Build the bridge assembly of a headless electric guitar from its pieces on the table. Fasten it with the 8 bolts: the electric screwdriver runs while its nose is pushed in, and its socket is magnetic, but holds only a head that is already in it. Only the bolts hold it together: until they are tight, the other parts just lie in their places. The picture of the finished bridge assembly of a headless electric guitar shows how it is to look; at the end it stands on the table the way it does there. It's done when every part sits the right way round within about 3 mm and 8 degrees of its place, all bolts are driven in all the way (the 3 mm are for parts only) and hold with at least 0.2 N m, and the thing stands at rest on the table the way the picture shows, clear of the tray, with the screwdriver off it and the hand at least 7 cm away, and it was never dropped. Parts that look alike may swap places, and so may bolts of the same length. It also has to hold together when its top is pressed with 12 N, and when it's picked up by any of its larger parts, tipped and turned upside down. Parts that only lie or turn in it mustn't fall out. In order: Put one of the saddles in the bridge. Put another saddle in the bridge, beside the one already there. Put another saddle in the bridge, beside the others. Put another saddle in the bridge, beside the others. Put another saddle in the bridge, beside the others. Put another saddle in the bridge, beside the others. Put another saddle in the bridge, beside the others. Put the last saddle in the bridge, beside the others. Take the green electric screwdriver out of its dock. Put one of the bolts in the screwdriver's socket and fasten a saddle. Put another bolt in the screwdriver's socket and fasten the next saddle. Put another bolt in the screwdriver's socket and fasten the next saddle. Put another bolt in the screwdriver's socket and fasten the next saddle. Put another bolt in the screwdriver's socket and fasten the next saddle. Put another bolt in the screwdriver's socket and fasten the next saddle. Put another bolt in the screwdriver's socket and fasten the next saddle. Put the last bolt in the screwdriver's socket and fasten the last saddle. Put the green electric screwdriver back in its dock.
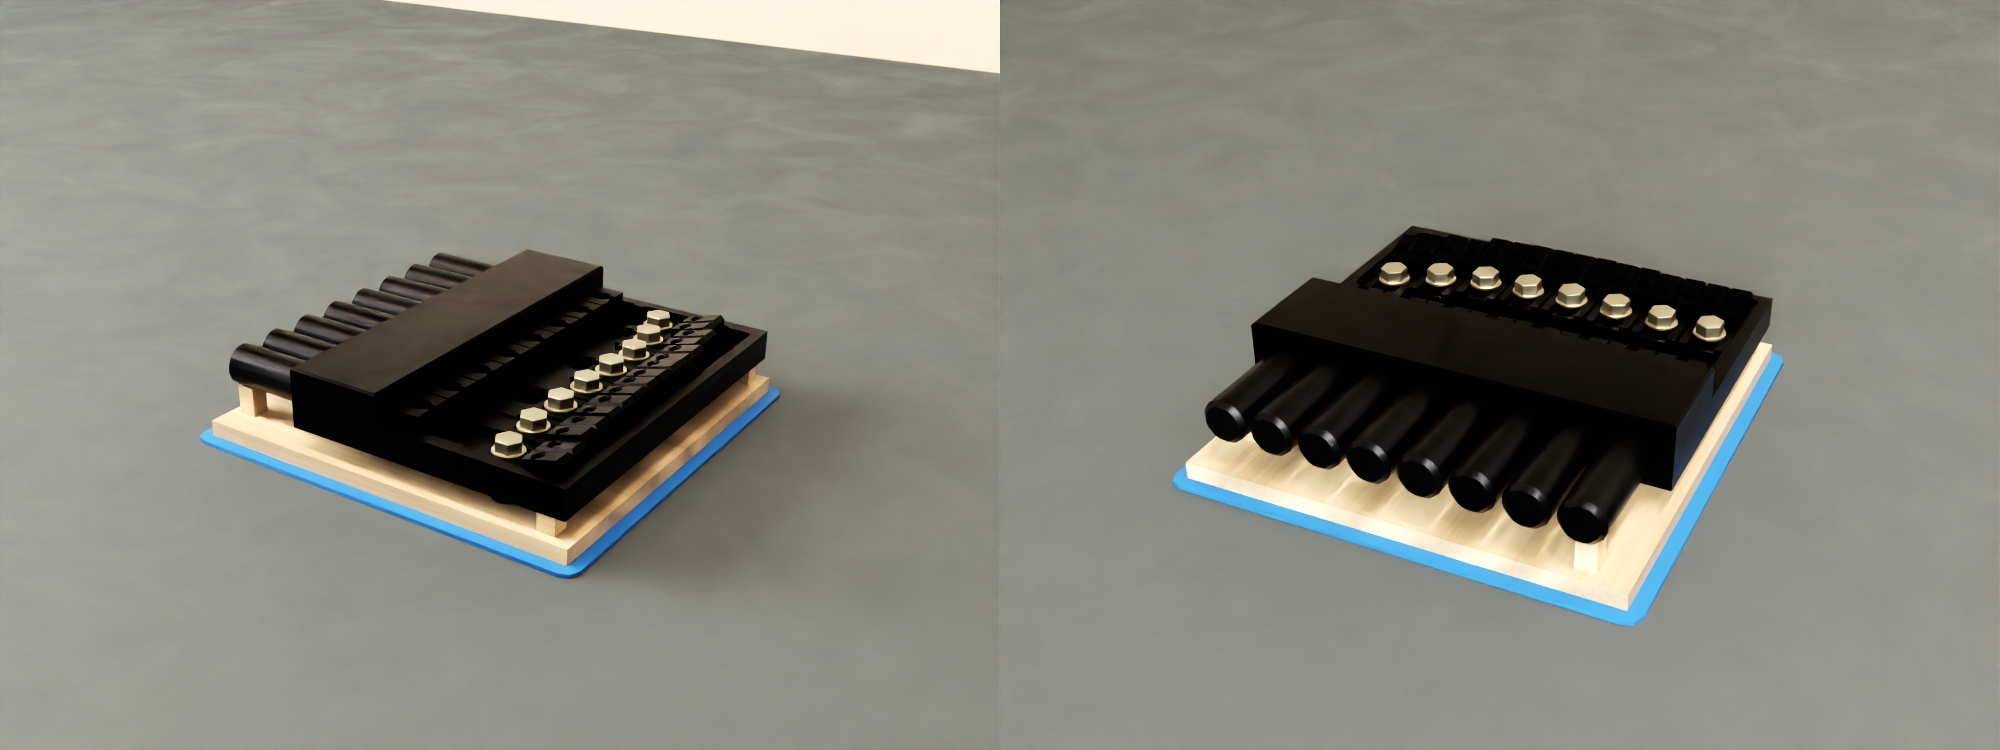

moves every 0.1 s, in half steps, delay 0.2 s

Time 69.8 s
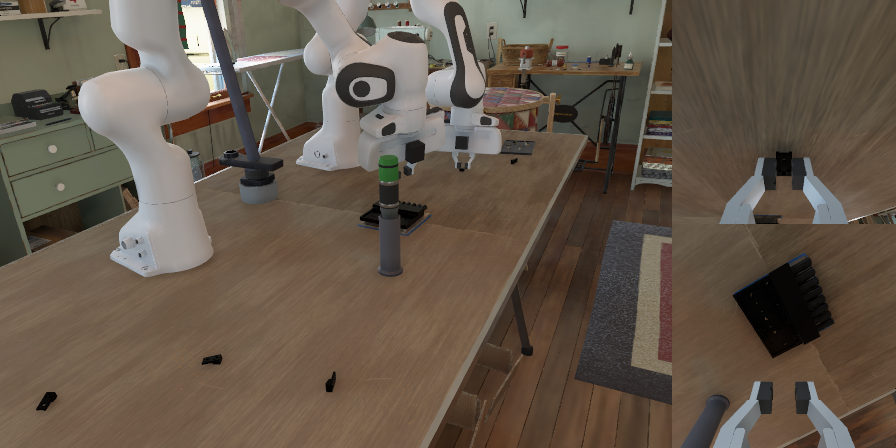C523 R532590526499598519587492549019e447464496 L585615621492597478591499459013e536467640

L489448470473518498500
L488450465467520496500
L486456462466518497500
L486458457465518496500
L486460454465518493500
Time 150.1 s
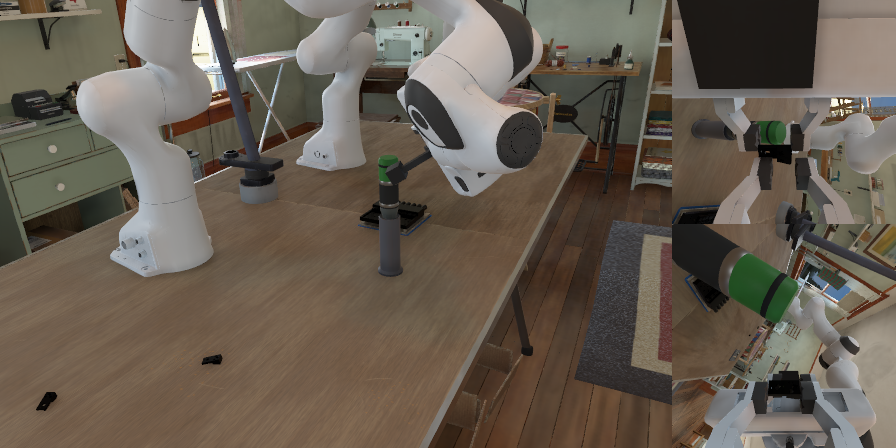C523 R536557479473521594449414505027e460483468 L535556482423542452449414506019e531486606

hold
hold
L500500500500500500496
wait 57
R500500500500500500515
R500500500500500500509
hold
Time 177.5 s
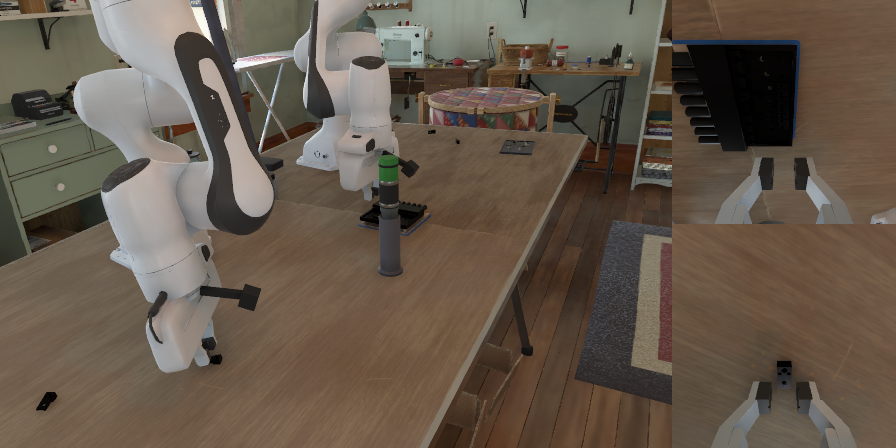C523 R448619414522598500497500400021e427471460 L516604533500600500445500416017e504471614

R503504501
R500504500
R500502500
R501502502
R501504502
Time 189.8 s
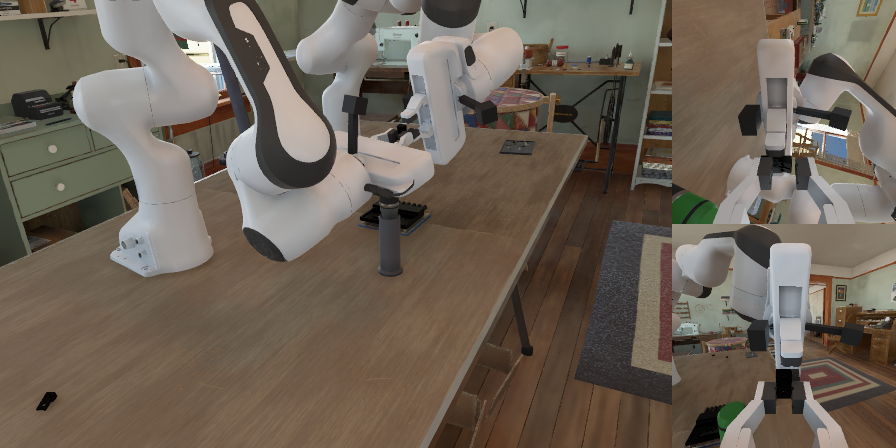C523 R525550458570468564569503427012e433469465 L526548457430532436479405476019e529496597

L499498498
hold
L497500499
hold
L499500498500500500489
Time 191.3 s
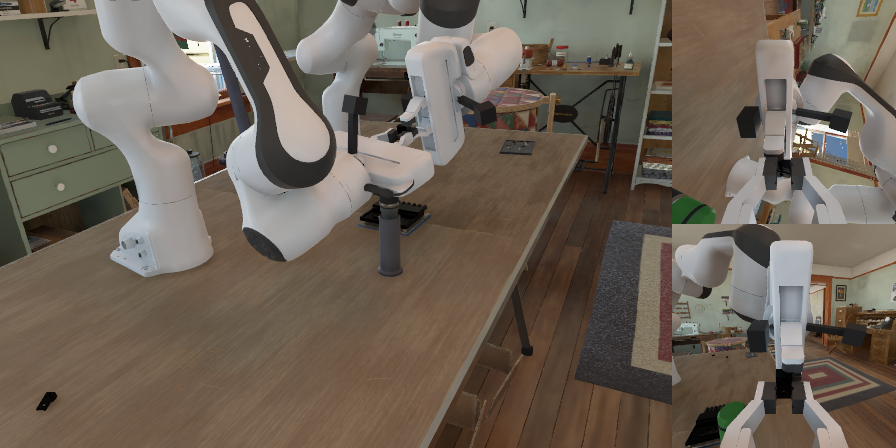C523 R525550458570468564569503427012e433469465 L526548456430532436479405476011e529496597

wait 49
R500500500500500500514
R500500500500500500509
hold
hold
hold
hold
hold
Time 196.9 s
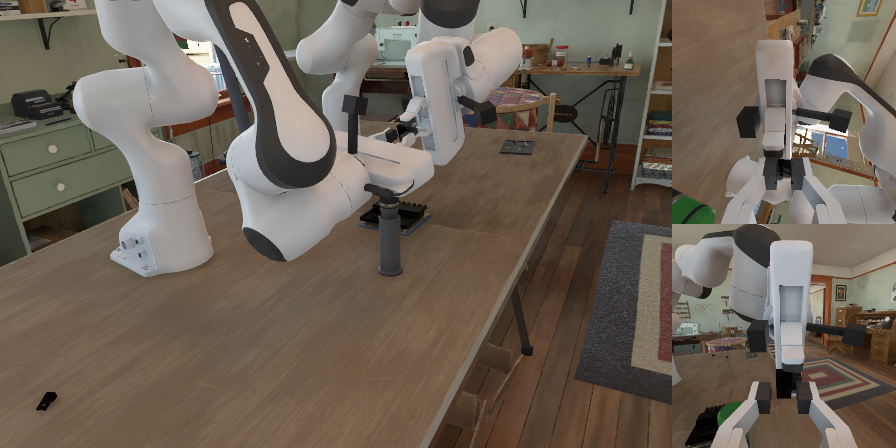C523 R525550458570468564569503427021e433469465 L526548456430532436479405476011e529496597

hold
L501500502
R488504491 L510496508
R472512477 L521490520
R452520459497500502500 L532488541505500497500
R437524449490498503500 L537492562512500493500
R425526442482498509500 L531500579518500487500
R419530444475498513500 L525512588524500481500
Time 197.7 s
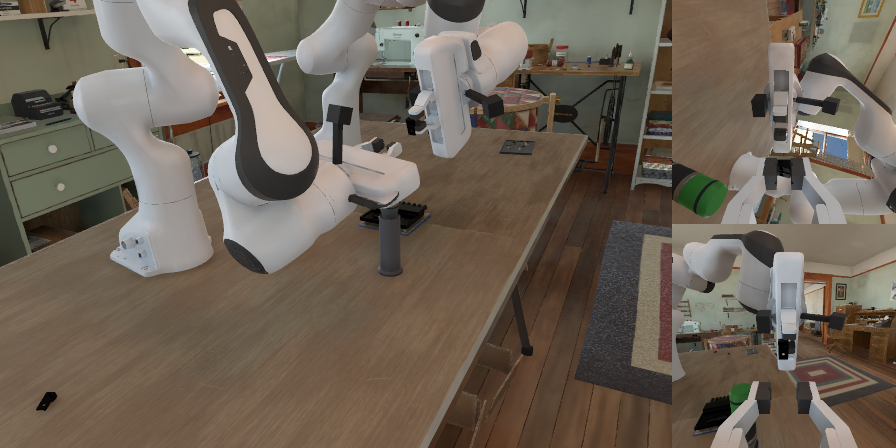C523 R516554451570471566569501427021e431471462 L532546465432535436477406473011e530489603

R416530446469496514500 L514522592529500478500
R415532448467496515500 L507532596532498476500
R416532450465494516500 L502542592533498473500
R415530453464494517500 L499548587533498473500
R414530454464492517500 L496556582533498473500
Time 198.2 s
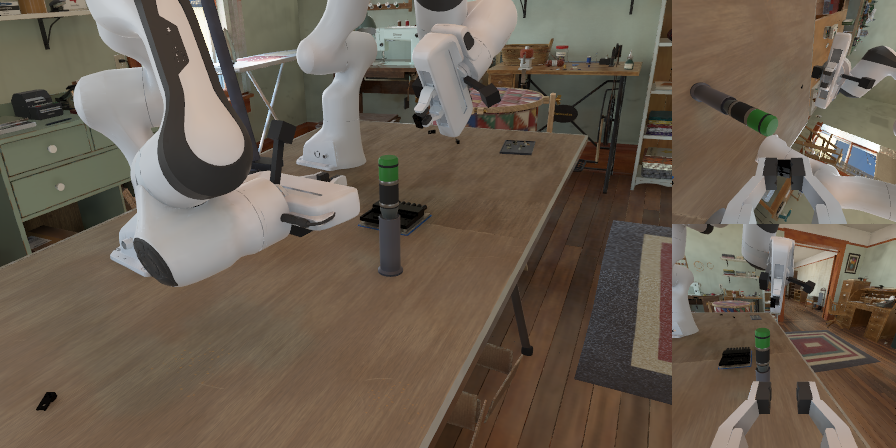C523 R493562436570499571571491430021e424468463 L536553489443562446461422451011e523474616

R411530453464492517500 L493558577531496474500
R411526453465492519500 L490564572531496474500
R412520455465490519500 L490568569530496472500
R409526454465490519500 L489576563530494472500
R408536455465488519500 L486582555530494472500
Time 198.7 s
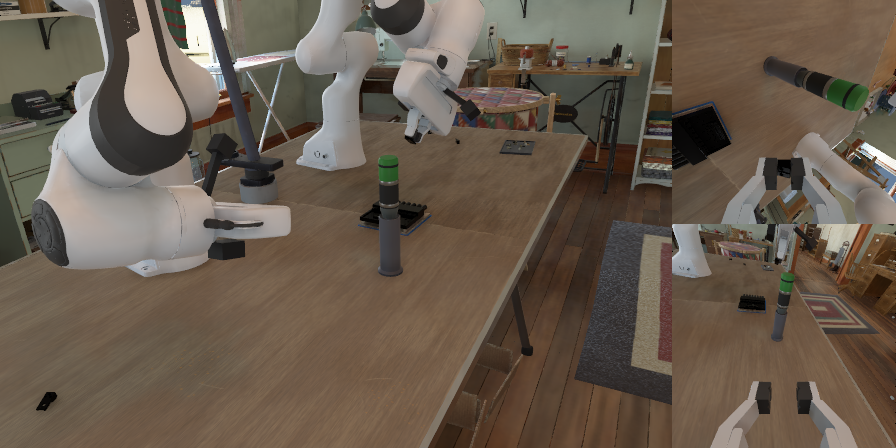C523 R470569424563532571578482440021e419466467 L534568509462585465448449431011e516468622

R406540456466488518500 L488588547529494471500
R406538456466486518500 L490594541527494472500e479518466
R403536456466486518500 L495598534527494472500
R408534455466486521500 L498596524526496473500
R411534453466486521500 L500590516520496476500
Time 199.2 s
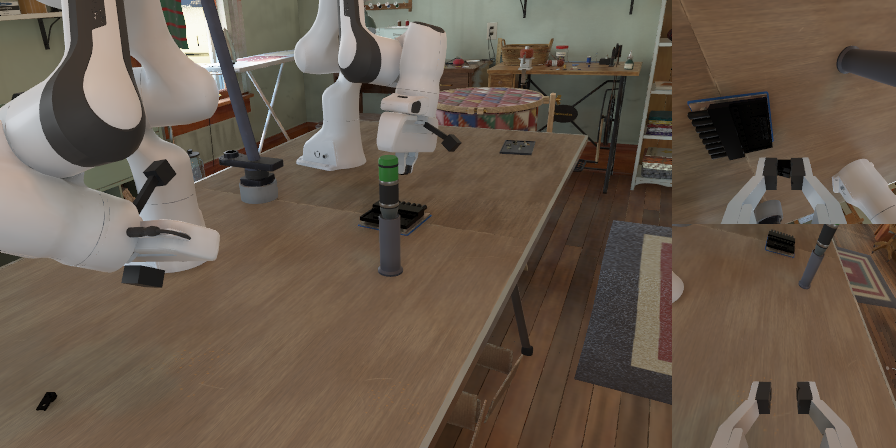C523 R445579412548561562586478455021e415465467 L532592521486598487444482419011e511471616

R415536453467486520500 L499582510516496481500
R411540458469484521500 L499568505509498488500
R408544464469484521500 L500554500503500493500
R408550467469484521500 L502532499
R410556468470484523500e486508485 L500514500500500500500
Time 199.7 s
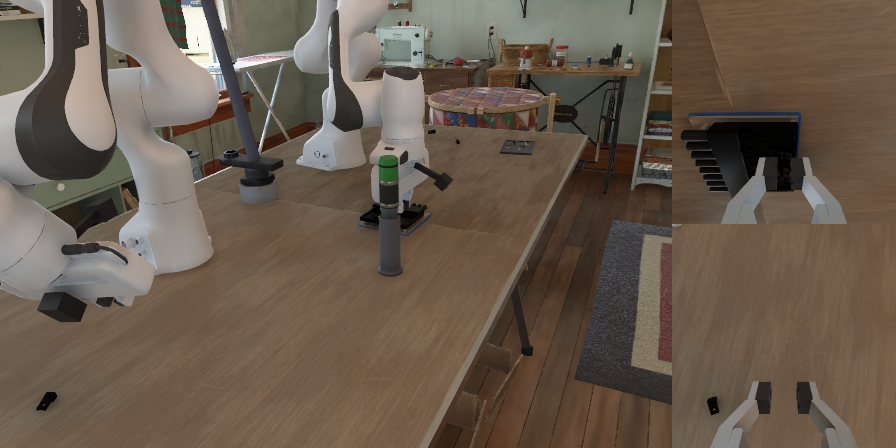C523 R421589401528584546595484473021e413465467 L532611524500600500445500416011e508480604

R417562471471484522500
R422564475473484521500
R437570484476486519500
R455570492480490514500
R475566501489494509500
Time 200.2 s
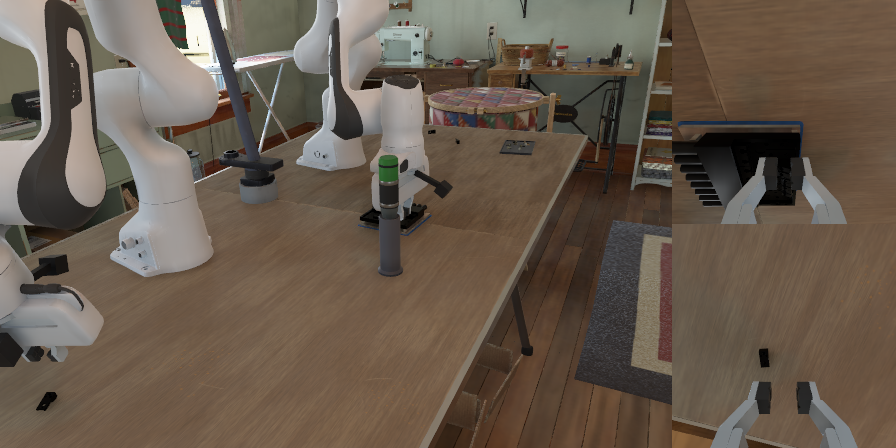C523 R399606394507596527599496489021e411470460 L532613524500600500445500416011e508481603

R490554506493498504500
R499532505
hold
hold
R500500500
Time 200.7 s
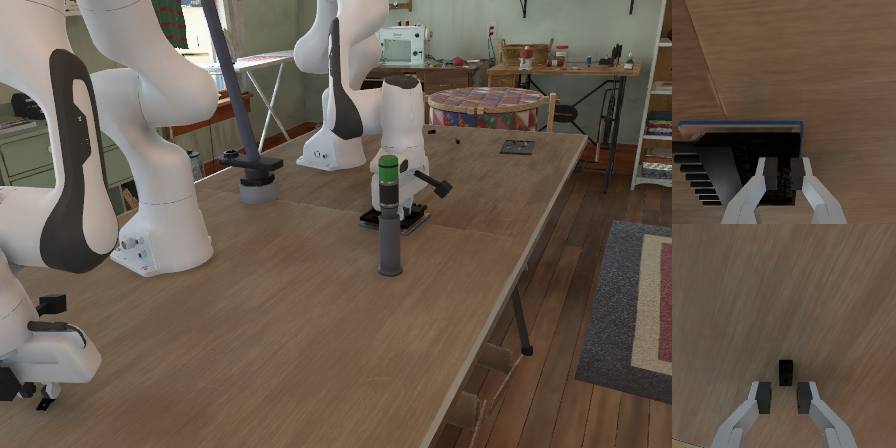C523 R396617395502598522600500491021e410474453 L532613524500600500445500416011e508481603

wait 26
L498500501
hold
L498500501
L498502501
L498506501
L500508500
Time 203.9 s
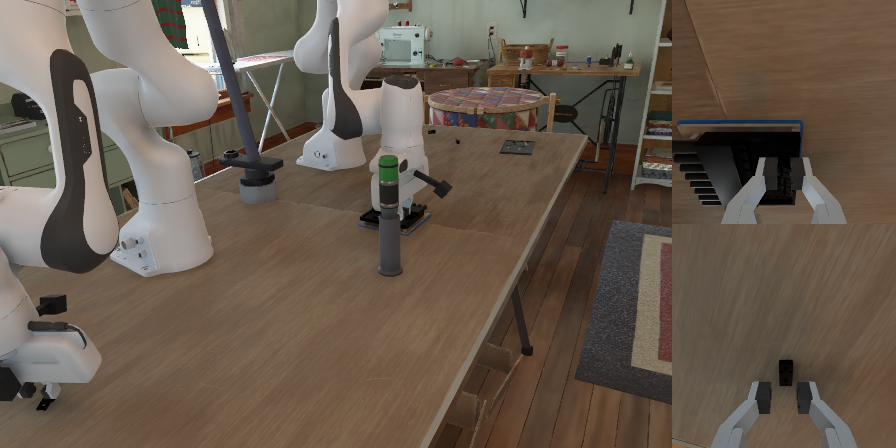C523 R396617395502598522600500491021e410474453 L532613524500600500445500416011e508481603

L500506500
L500504500
L498504501
L500504500
L499504498
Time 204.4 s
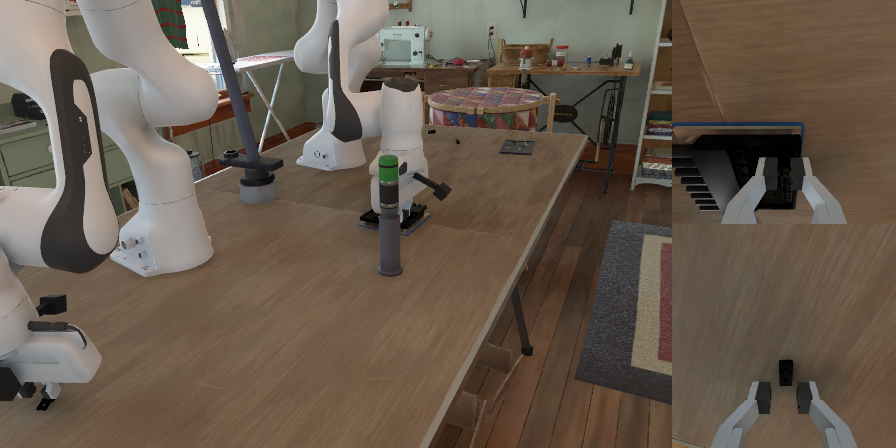C523 R396617395502598522600500491021e410474453 L532614524500600500445500416011e508482602

L499504498
hold
L500502500
L500504500
hold
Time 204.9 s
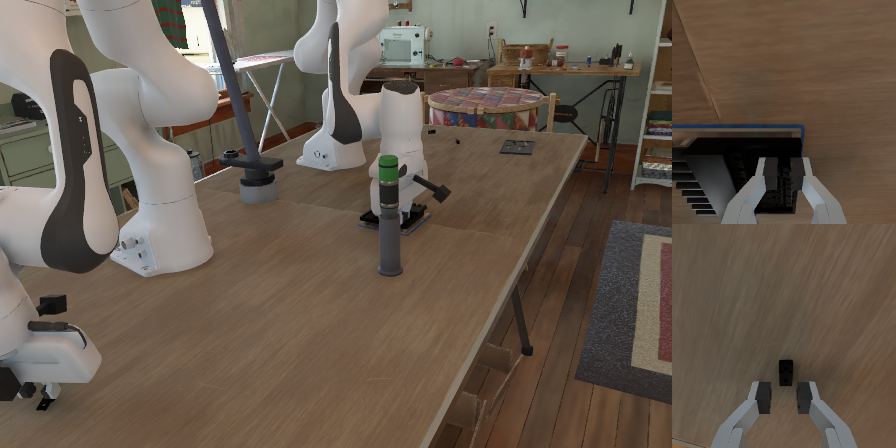C523 R396617395502598522600500491021e410474453 L531615524500600500445500416011e508482602

L500502500
hold
hold
hold
Le514500503
hold
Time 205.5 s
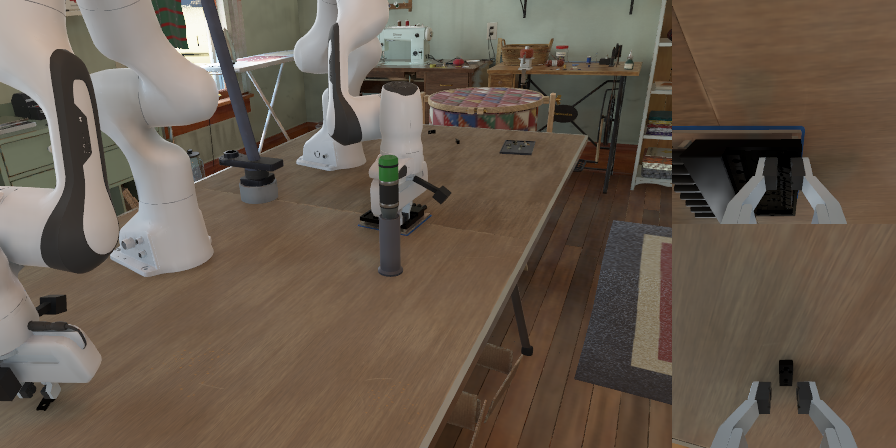C523 R396617395502598522600500491021e410474453 L531616524500600500445500416011e508483602

hold
hold
hold
L500498500
hold
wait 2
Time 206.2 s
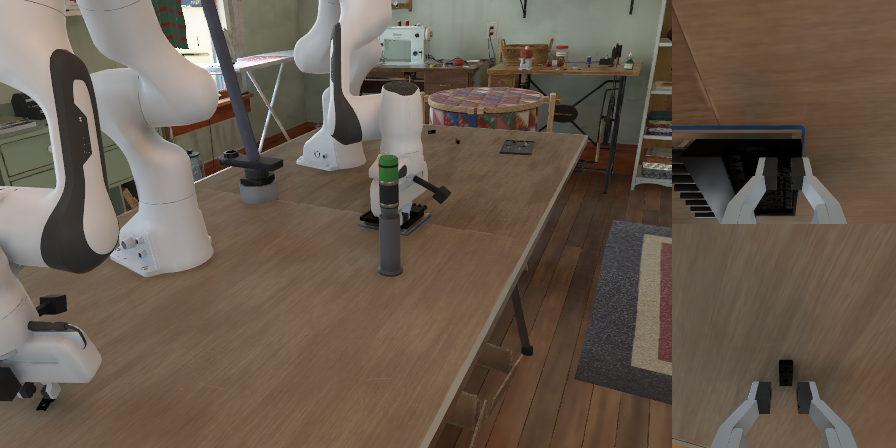C523 R396617395502598522600500491021e410474453 L531616524500600500445500416011e510482602

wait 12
L500500500500500500514
L500500500500500500506
hold
hold
R502502499
R503508498
R503512498 L500496500
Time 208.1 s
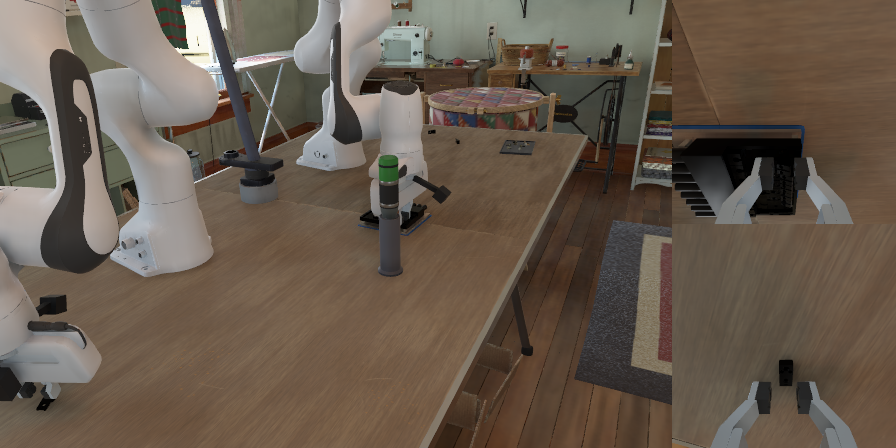C523 R396617395502598522600500491021e410474453 L531616524500600500445500416017e510482602

R500512500 L500488500
R498508501 L500476500
R500506500 L499464498
R500506500 L497458499
R501504502 L497458499
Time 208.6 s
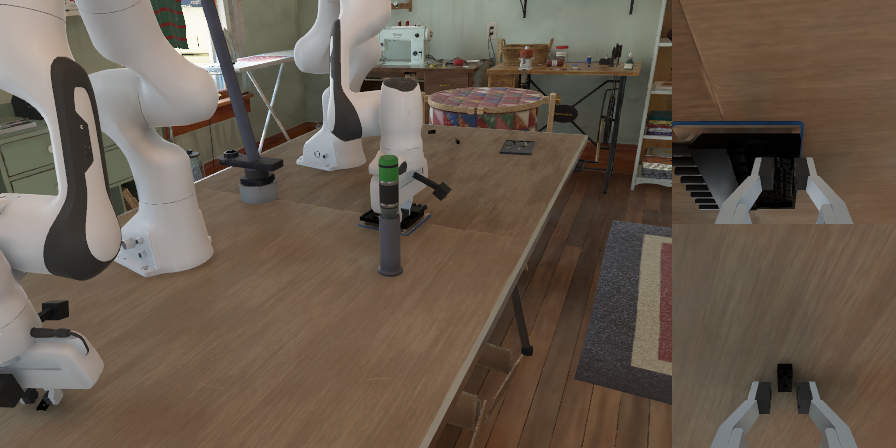C523 R396619394502598522600500491021e410476451 L531612524500600499445499416017e509480605

R501504502 L498466501
R503502501
R501502502
R501502502
R500502500
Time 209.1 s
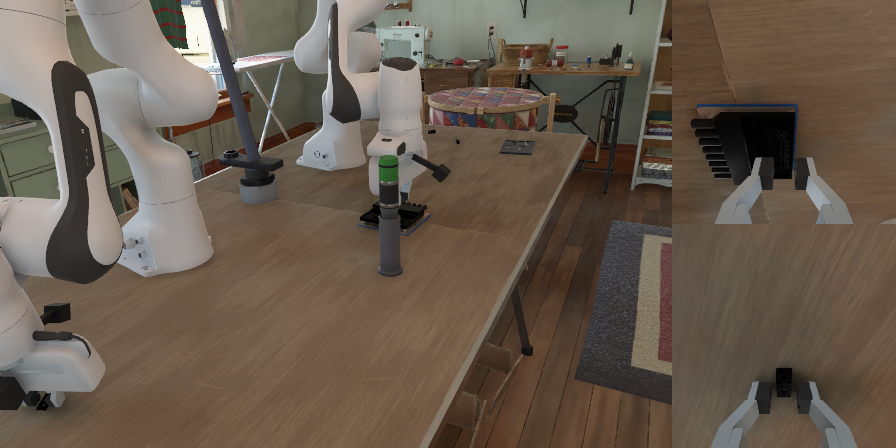C523 R396621395502598522600500491021e410476451 L531604524500600500445500416017e509476608

L500498500
hold
hold
hold
hold
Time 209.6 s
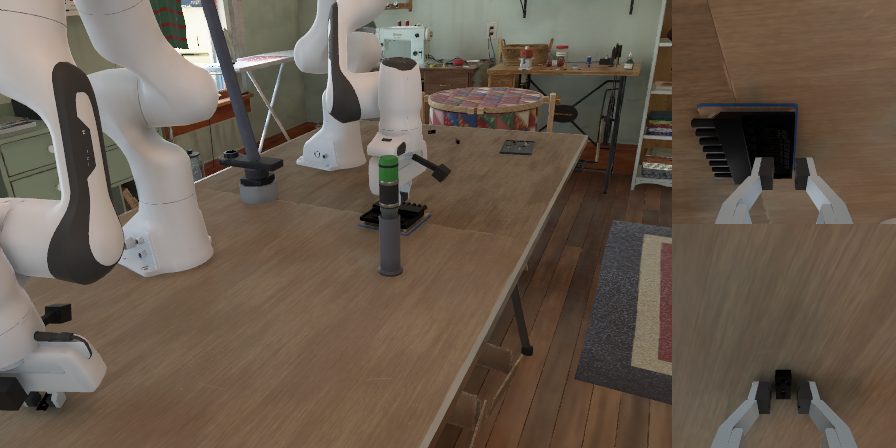C523 R396621395502598522600500491021e410477450 L531604524500600500445500416017e509476608

hold
hold
hold
R500498500
hold
R500498500
R500500500500500500487
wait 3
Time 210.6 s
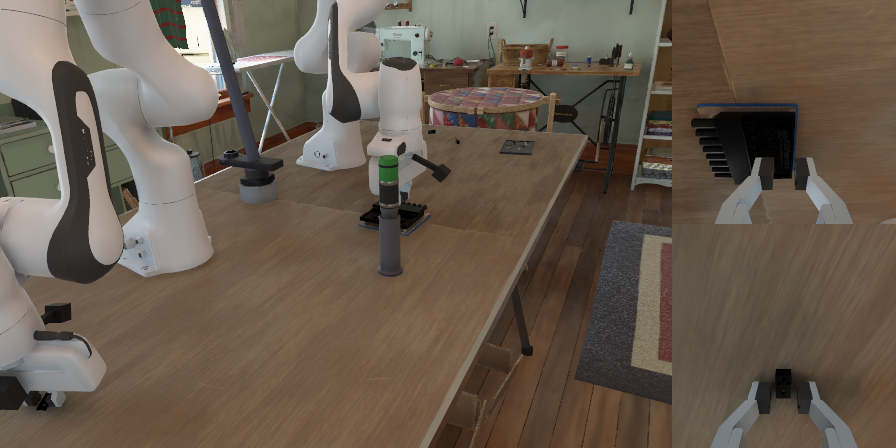C523 R396621395502598522600500491012e410476451 L531604524500600500445500416017e509476608

hold
R500500500500500500495
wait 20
R500492500
R503472501
R508448502502500499500
R521430511504502500500
R535420519508504498500
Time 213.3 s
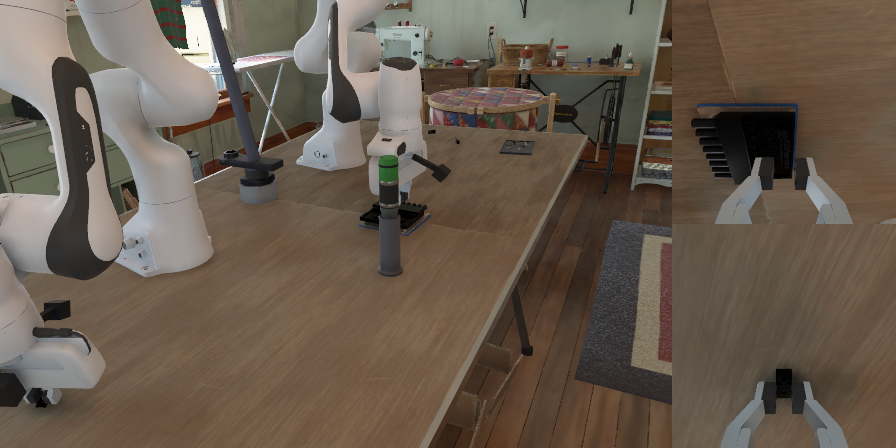C523 R397617395502598522600500491012e410473455 L531604524500600500445500416017e509476608

R551420526511506496500
R559424532516508492500
R567426537521510492500
R569426540523510491500 L500494500
R571430544527512491500 L501476497498500501500
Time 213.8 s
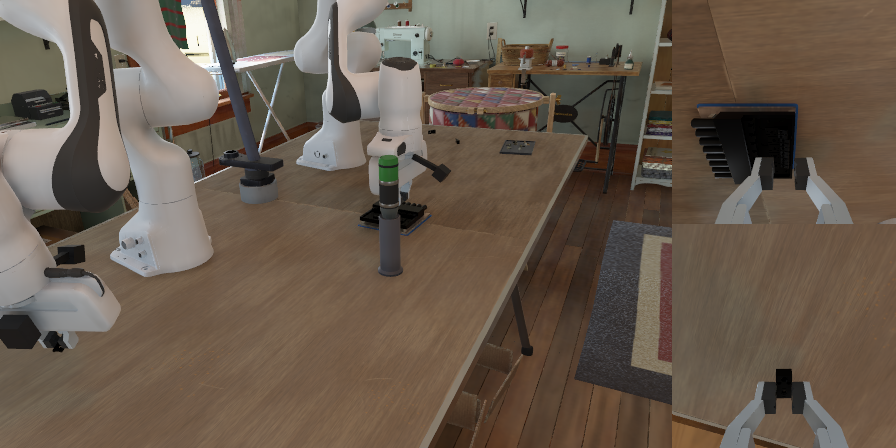C523 R408596401507595530599497485012e412463472 L531604524500600500445500416017e509476608

R574434544530514489500 L499458494495500503505
R575436546535516488500 L498444492490498506500
R577436547537516487500 L494440490485496509500
R578440551538514489500 L492438484478494513497
R577446554538514489500 L488440479472494519500
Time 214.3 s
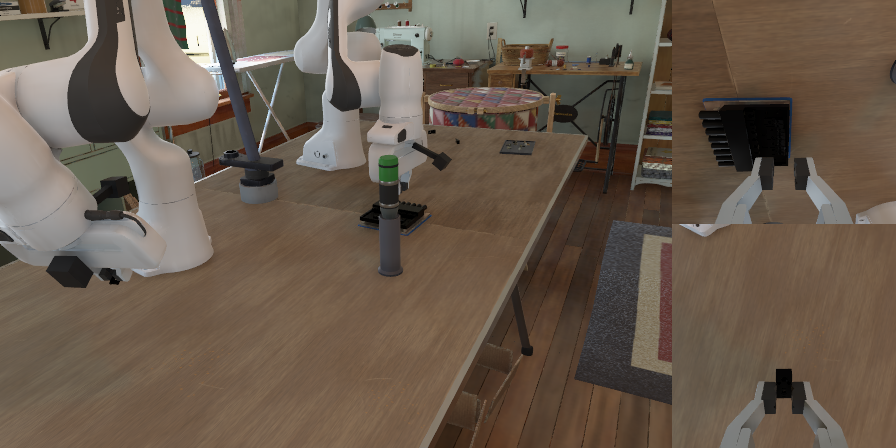C523 R427578413520584551596494472012e413459481 L530595523497600494446493416022e509471615

R580446552538514489500 L487440478470492520500
R581446549539514491500 L486442476469492521500
R580448547539512491500 L486444476469492521500
R581450549539512491500 L487446475470492523500
R582452551540512492500 L486446469470494523500
